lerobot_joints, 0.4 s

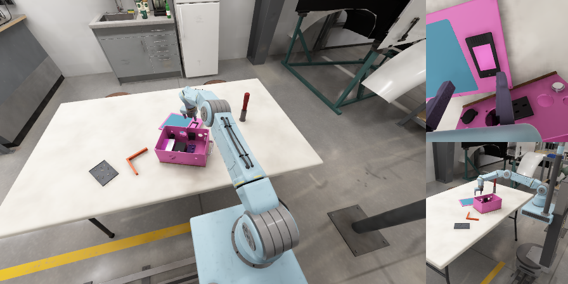R joints -4 75 15 43 -45 72 -145, 775 91 861, 9 -12 -99, -57 -82 4, 63. Torso joints 580. Base. Camera 14 166 1561, 61 -16 -78, -25 -97 0
{"j1.pos": -4.1, "j2.pos": 74.7, "j3.pos": 15.4, "j4.pos": 43.2, "j5.pos": -45.4, "j6.pos": 71.8, "j7.pos": -144.9, "grip.pos": 87, "t1.pos": 579.6, "forward.pos": 0.0, "left.pos": 0.0, "turn_left.pos": 0.0}

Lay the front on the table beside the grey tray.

{"j1.pos": -4.2, "j2.pos": 78.7, "j3.pos": 15.3, "j4.pos": 40.9, "j5.pos": -45.1, "j6.pos": 69.7, "j7.pos": -144.5, "grip.pos": 84, "t1.pos": 579.7, "forward.pos": 0.0, "left.pos": -0.1, "turn_left.pos": 0.0}
